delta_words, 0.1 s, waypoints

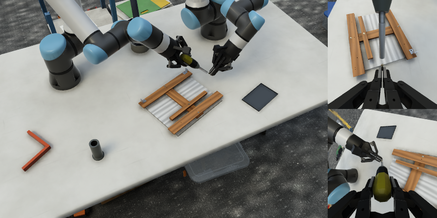R 78 841 928, 61 74 28, -31 55 -78, 33. L 219 976 995, -56 79 -27, -43 0 90, 2. Camera 1073, -1 78 62, 100 1 0

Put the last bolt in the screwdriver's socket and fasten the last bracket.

R left 1 up 1 tipaway 0 close 11 L left 5 up 4 near 2 tipaway 0 close 2
